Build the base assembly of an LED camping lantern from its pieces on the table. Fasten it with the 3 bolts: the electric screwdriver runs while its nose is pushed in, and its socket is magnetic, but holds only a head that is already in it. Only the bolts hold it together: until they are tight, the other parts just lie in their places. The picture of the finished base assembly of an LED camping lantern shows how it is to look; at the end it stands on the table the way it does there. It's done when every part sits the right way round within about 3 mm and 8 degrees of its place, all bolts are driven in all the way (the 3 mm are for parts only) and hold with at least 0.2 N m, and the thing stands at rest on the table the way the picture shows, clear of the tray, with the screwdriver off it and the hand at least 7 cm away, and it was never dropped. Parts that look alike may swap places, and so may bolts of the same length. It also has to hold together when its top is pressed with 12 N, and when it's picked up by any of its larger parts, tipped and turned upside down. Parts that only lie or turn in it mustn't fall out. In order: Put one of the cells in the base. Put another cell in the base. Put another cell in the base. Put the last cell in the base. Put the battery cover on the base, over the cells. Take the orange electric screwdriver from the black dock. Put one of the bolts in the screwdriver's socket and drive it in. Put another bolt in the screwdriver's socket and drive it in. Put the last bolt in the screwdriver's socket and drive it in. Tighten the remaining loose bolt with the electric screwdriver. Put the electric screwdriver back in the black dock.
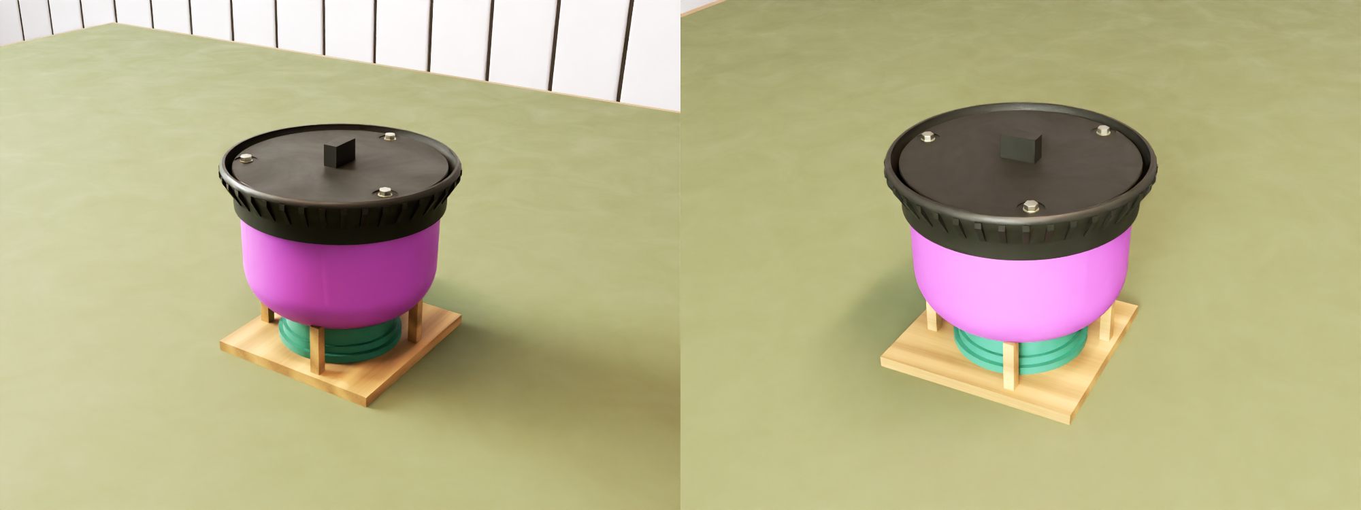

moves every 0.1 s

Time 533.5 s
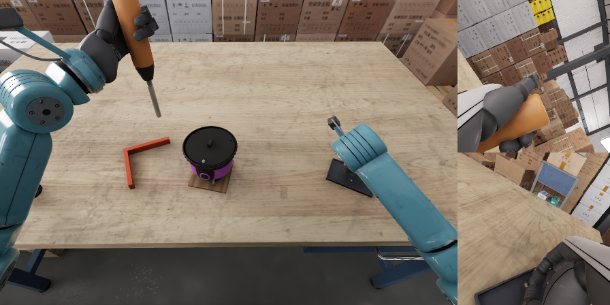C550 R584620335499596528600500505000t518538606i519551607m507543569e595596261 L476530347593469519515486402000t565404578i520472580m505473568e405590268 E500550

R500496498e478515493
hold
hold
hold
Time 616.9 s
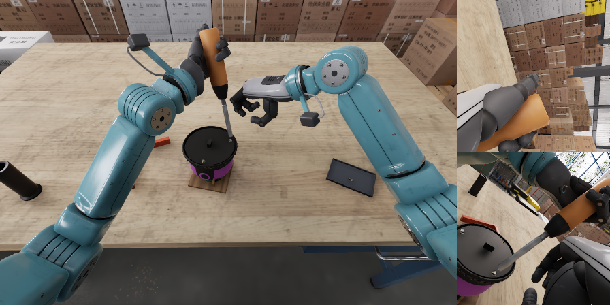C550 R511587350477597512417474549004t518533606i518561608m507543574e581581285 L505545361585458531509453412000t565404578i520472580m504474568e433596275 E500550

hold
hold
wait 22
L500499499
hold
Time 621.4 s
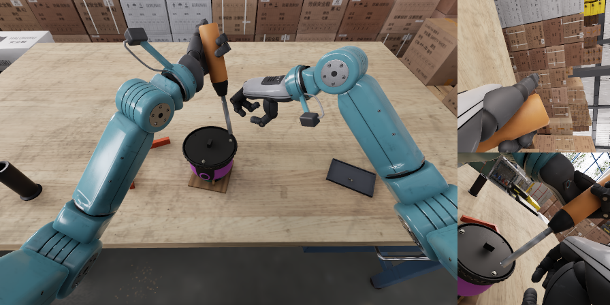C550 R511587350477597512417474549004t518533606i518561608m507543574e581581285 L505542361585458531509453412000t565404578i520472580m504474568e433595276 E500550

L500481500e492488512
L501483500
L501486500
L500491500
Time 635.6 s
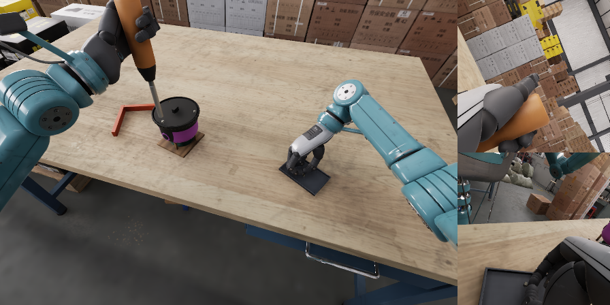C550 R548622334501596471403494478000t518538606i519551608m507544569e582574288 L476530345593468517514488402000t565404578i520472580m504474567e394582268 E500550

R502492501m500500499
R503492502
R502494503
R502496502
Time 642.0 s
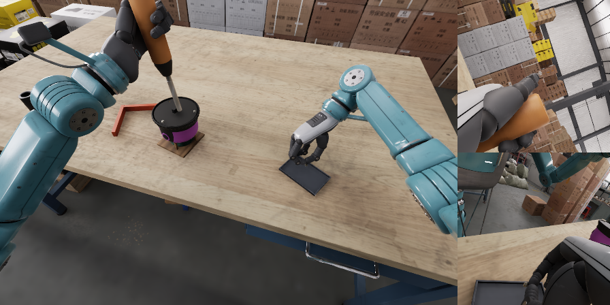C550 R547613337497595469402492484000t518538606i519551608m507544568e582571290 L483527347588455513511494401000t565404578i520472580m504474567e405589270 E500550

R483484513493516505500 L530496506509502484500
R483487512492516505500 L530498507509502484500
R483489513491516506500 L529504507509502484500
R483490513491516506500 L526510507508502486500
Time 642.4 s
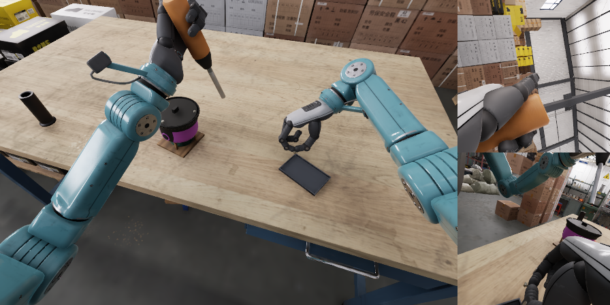C550 R540607342482590460402484508000t518538606i519551608m507544568e578568293 L495526349575434503508505400000t565404578i520472580m504474567e425595273 E500550

R483490512490516506500 L518514504505501491500
R483491512490515506500 L509514502
R483492512489514505500 L503509500
R484492512489514506500 L500502500500500500500
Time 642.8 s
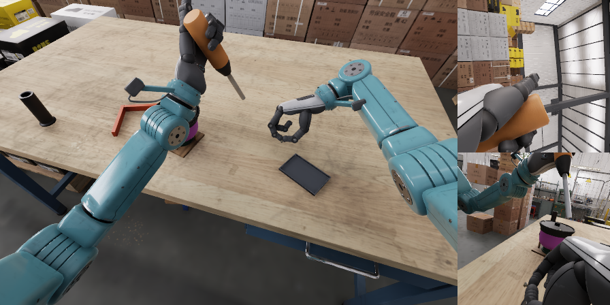C550 R533604346467582454407479530000t518538606i519551608m507544568e574566295 L499531350570428499507508401000t565404578i520472580m504474567e430596273 E500550

R485492512489514506500
R485493512489514506500 L501499500
R484493511488513506500
R484492511488513506500
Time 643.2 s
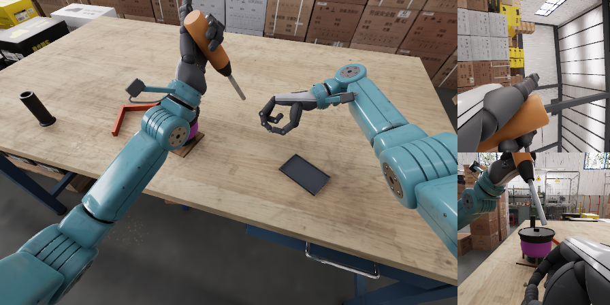C550 R525600352449568448418479553000t518538606i519551608m507544568e571565296 L500532351569428499507508401000t565404578i520472580m504474567e431596273 E500550

R485492511488512506500
R486493510487512507500
R485493510487512507500
R486493510487512507500
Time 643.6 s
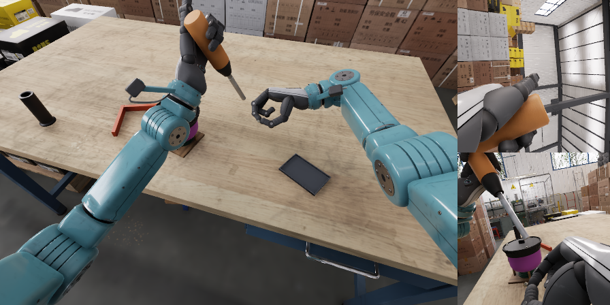C550 R519596355435555447429483568000t518538606i519551608m507544568e568565296 L500532351569428499507508401000t565404578i520472580m504474567e431596273 E500550

R487491510487512507500
R487490509487511507500
R488490507486511508500
R490488506487510508500
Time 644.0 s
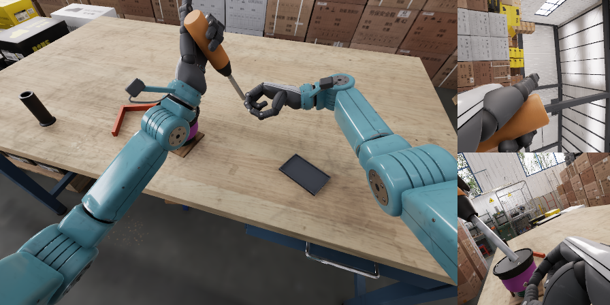C550 R512591360421535450445492583000t518538606i519551608m507544568e567570294 L500532351569428499507508401000t565404578i520472580m504474567e430596273 E500550

R494488504489509506500
R497489502491507505500
R500494500
R500497500498501501500
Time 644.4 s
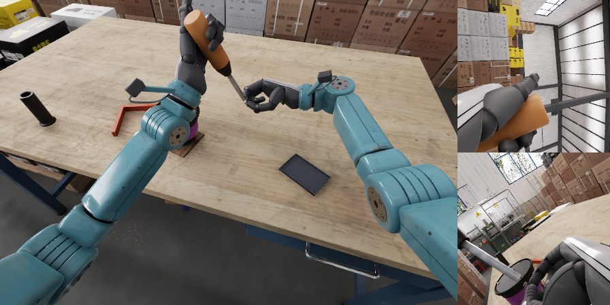C550 R510587361414523455453500588000t518538606i519551608m507544568e568576291 L500532351569428499507508401000t565404578i520472580m504474567e430596273 E500550

R500499500
hold
hold
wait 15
Ri500498499
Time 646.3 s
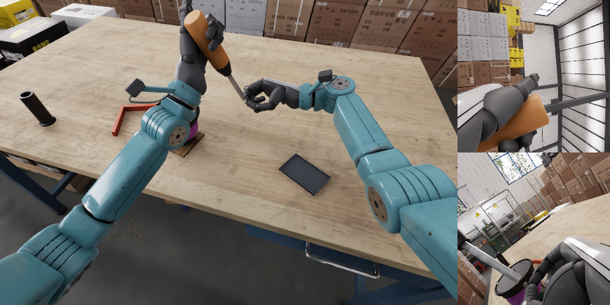C550 R510586361414523455453500588000t518538606i519551608m507544568e568576291 L500532351569428499507508401000t565404578i520472580m504474567e430596273 E500550

hold
hold
hold
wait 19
Rt500503498
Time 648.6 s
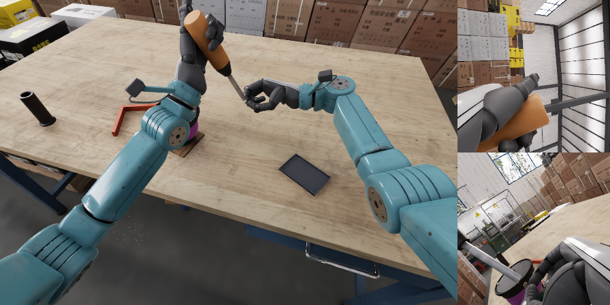C550 R510586361414523455453500588000t518538606i519551608m507544568e568576291 L500532351569428499507508401000t565404578i520472580m504474567e430596273 E500550

Rt500506496i501495497
R499499500t501510494i502491494m500500499
R499498500t501512493i502489493m500500497
R499497500
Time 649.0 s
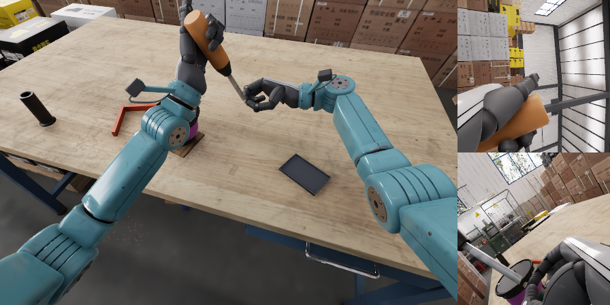C550 R510586361414523454453500588000t518539606i520551608m507544566e568576291 L500532351569428499507508401000t565404578i520472580m504474567e430596273 E500550

Ri502489493m500500497
Rm500501498
Rm500501498
hold
hold
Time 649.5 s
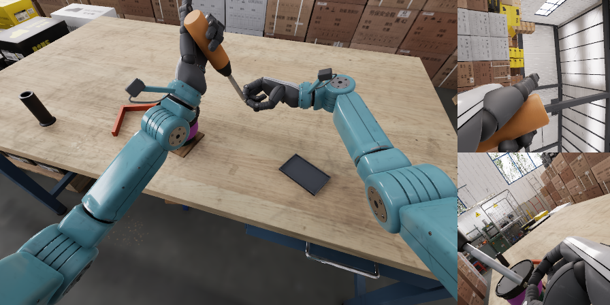C550 R510586361414523455453500588000t517539606i520551608m507545563e568576291 L500532351569428499507508401000t565404578i520472580m504474567e430596273 E500550

hold
hold
hold
hold
hold
hold
hold
hold
hold
hold
hold
hold
hold
Rt502512493
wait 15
Rt503512492
hold
hold
hold
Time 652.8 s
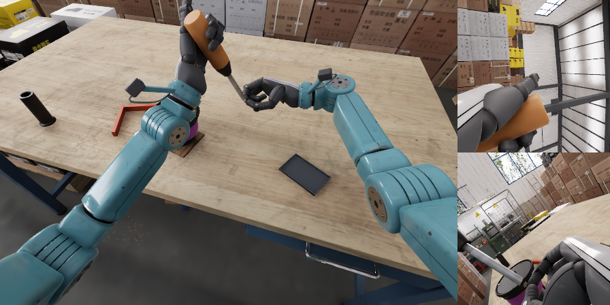C550 R510586361414523455453500588000t518539606i520551608m507545563e568576291 L500532351569428499507508401000t565404578i520472580m504474567e430596273 E500550

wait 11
R500499500
R499498499e504501499
R499496499
R499496499
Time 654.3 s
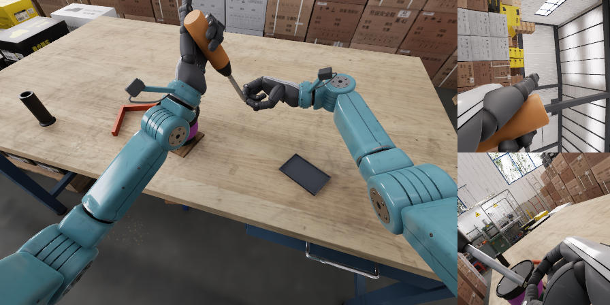C550 R509585361414523455453500589000t518539606i520551608m507545563e569576290 L500532350569428499507508401000t565404578i520472580m504474567e430596273 E500550

R498496499
R498497499
R498496499
R498496499
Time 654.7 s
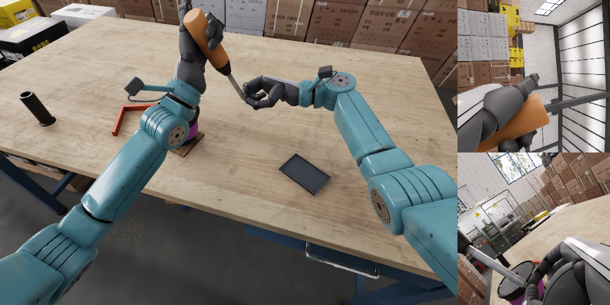C550 R509584361414523455453500588000t518539606i520551608m507545563e570576290 L500531350570428499507508401000t565404578i520472580m504474567e430596273 E500550

R498496499
R498496499
R497495499
hold
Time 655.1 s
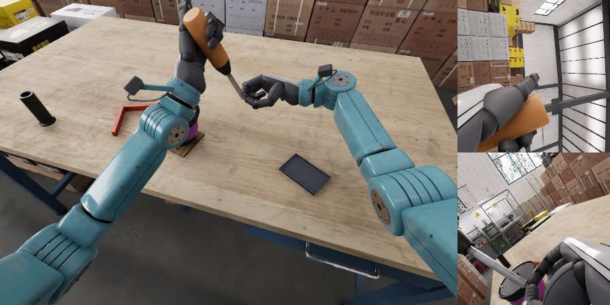C550 R509583361414523455453501589000t518539606i520551608m507545563e570576290 L499531350570428499507508401000t565404578i520472580m504474567e430596273 E500550

R498496499501500500500
R499496499502500498500
R499496499502500497500t502511494
R499498499502500496500
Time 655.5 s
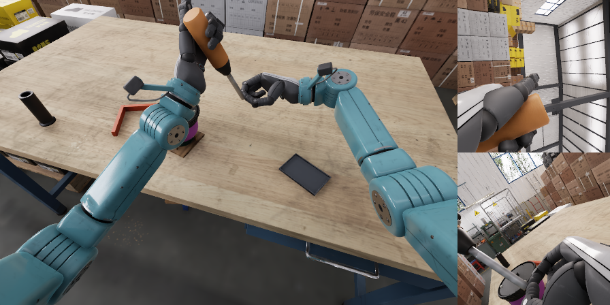C550 R509583360414526455454500589000t518541605i520549607m507545563e570577290 L500531350570428499507508401000t565404578i520472580m504474567e430596273 E500550

R499498499502500496500
R499497500502500496500
R499497500502500497500i502490493
hold
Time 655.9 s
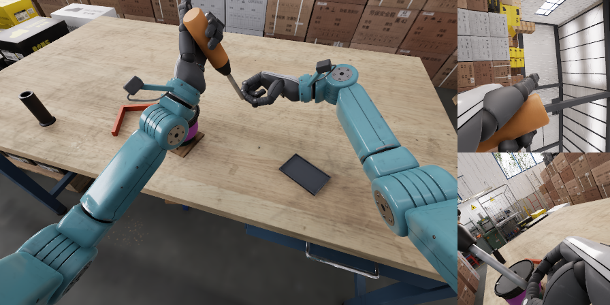C550 R509583361416531456454500589000t518541605i520549607m507545563e571576290 L499531350570429499507508401000t565404578i520472580m504474567e430596273 E500550

hold
R500500500500500502500
R500502500499500503500
R500503500498500504500
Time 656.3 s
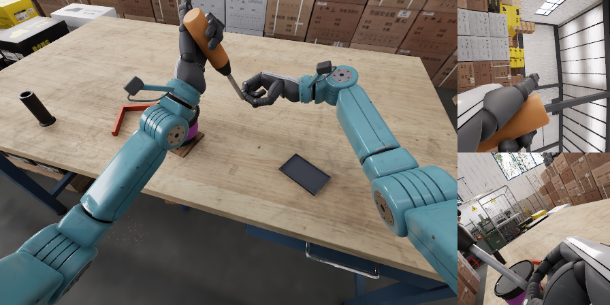C550 R509583361415529456454500589000t518541605i520549607m507545563e571577290 L500531350570429499507508401000t565404578i520472580m504474567e430596273 E500550

R501503500497500504500
R501503500497500504500
R500502500498500503500
R500501500
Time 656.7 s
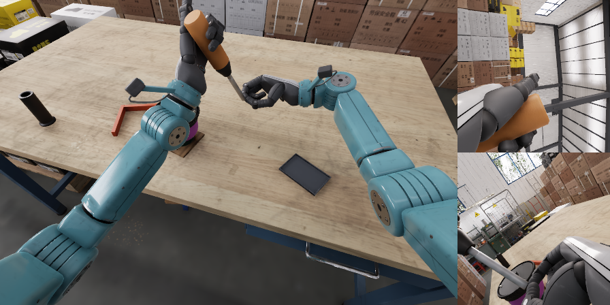C550 R509584361414523455454500589000t518541605i520549607m507545563e570577290 L500532351570428499507508401000t565404578i520472580m504474567e430596273 E500550

hold
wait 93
Ri502491494
Rt501506497i501496496m500500502
R501501500t500499500i499504499m500499505
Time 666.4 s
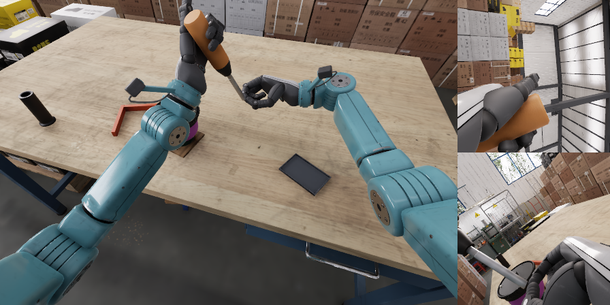C550 R509584361414523455454500589000t518541605i519550607m507545564e570577290 L500532350569428499507508401000t565404578i520472580m504474567e430596273 E500550

R502503501t500494502i499509501m500499506
R503505502i499508501
R505507503
R509507505m499500502
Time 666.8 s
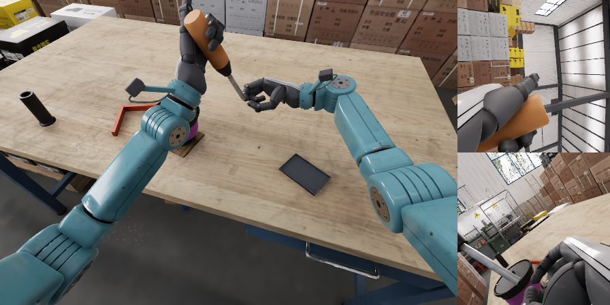C550 R511587362414523455454500589001t518536606i518559608m507544569e569575291 L500532350569428499507508401000t565404578i520472580m504474567e430596273 E500550

R514506507t500499500
R516505508m500500502
R511502505m500500502
Rm500500502
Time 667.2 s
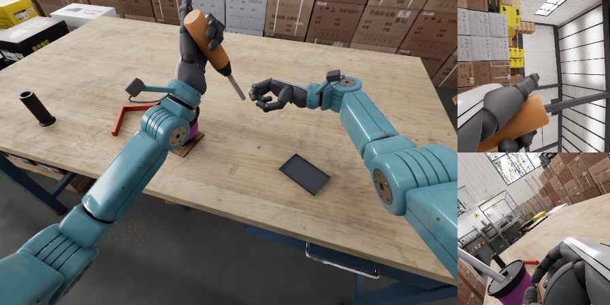C550 R516588364414522455454500589001t518535606i518559608m506544572e569569294 L500532350569428499507508401000t565404578i520472580m504474567e430596273 E500550

Rm500500502
Rm500500502
hold
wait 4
B502503497
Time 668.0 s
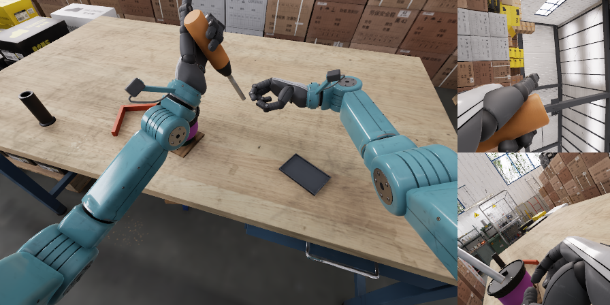C550 R516588364414523455454500589001t518535606i518559608m506544574e569569294 L500532350569428499507508401000t565404578i520472580m504474567e430596273 E500550

B506512489
B512525479
B518536469
B523545461
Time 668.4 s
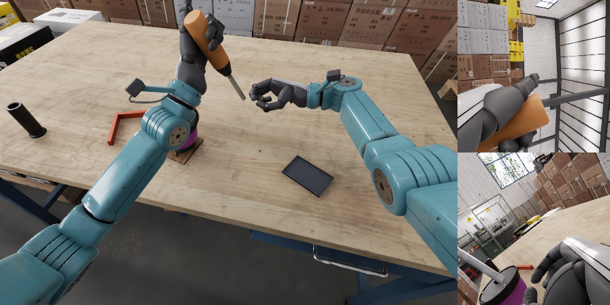C550 R515588366413523457456500590001t518535606i518559608m506544574e568569294 L498532352569428498506508401000t565404578i520472580m504474567e429596274 E500550

B527551456
B529554453
B529554452
B527551454
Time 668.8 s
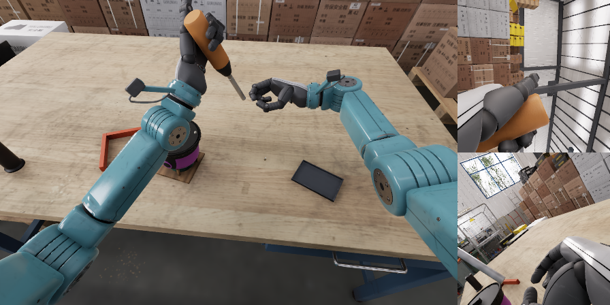C550 R514585367414523454453501588001t518535606i518559608m506544574e568566298 L498529353569428500509508401000t565404578i520472580m504474567e430593275 E500550

B524546459
B520538467
B514528476
B508516486
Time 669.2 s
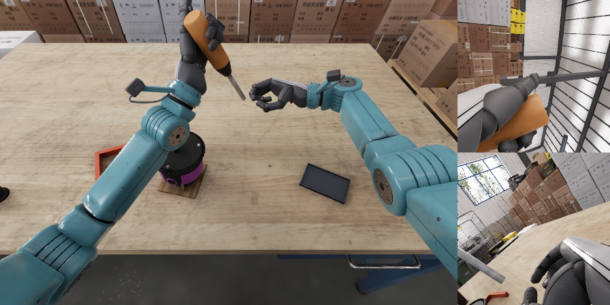C550 R517591365413523456455501589001t518535606i518559608m506544574e570571295 L500534352569428499507508401000t565404578i520472580m504474567e432598274 E500550

hold
hold
hold
hold
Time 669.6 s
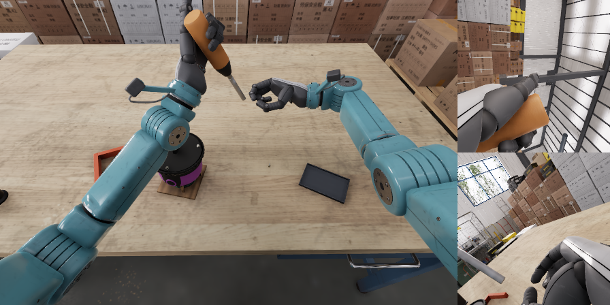C550 R516590365414523455454500589001t518535606i518559608m506544574e569571295 L500534351569428499507508401000t565404578i520472580m504474567e431598274 E500550

hold
hold
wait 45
L499499500
R502503497504498496500 L493496498498499504500
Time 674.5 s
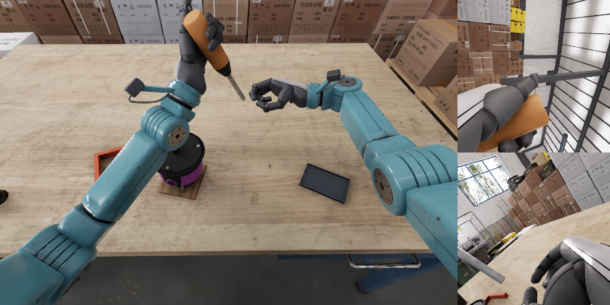C550 R517591365414523455454500589001t518535606i518559608m506544574e569571295 L500534351570428499507508401000t565404578i520472580m504474567e431598274 E500550

R504507494509496492500 L484493496496499508500
R506510492512495490500 L476492495493499511500
R506511491512494489500 L472492495492498514500
R507511490512493489500 L471493494492498515500
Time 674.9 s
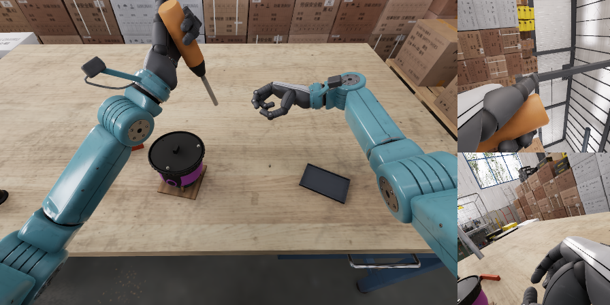C550 R519596362422543454446494584001t518535606i518559608m506544574e572574293 L490532350581442508509499400000t565404578i520472580m504474567e420597272 E500550

R507511490513492489500 L470494494492498515500
R507511491513491489500 L471495494492498514500
R506511491512491489500 L472497494492498514500
R506511490512491489500 L477499496494499512500
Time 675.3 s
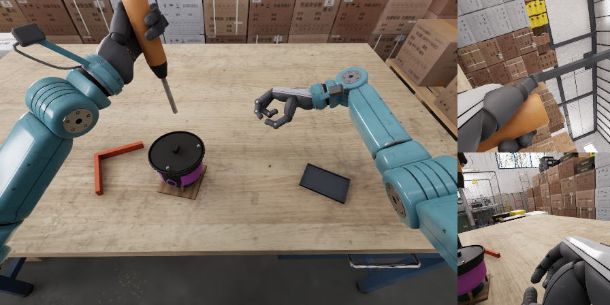C550 R523601358437563455435488575001t518535606i518559608m506544574e575575292 L478531348590460516513490401000t565404578i520472580m504474567e403590270 E500550

R506512490512490489500 L483499497496499509500
R507512490512490489500 L491499499498499505500
R506512490511489489500
R506512490510489490500
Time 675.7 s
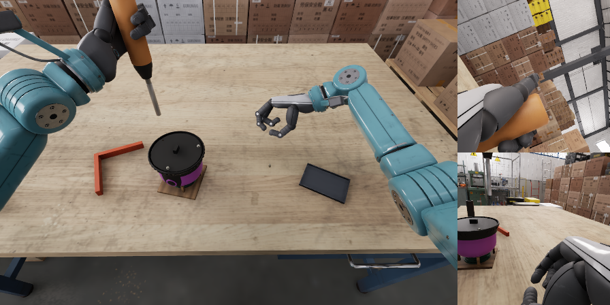C550 R526607354455579459423488562001t518535606i518559608m506544574e578577291 L475532348592466518515488402000t565404578i520472580m504474567e395585268 E500550

R506512490510489490500
R506513490510488490500
R506514490510487490500
R505514491510487491500 L500499499499500501500
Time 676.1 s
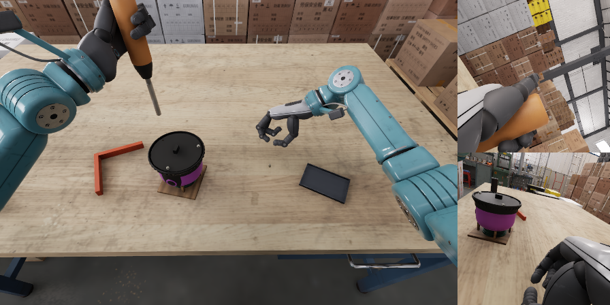C550 R529613350474590465412492546001t518535606i518559608m506544574e579578289 L475532348592466518515488402000t565404578i520472580m504474567e395585268 E500550

R504514491509487491500
R504515492508487491500
R503516493507488492500
R502515495504492495500
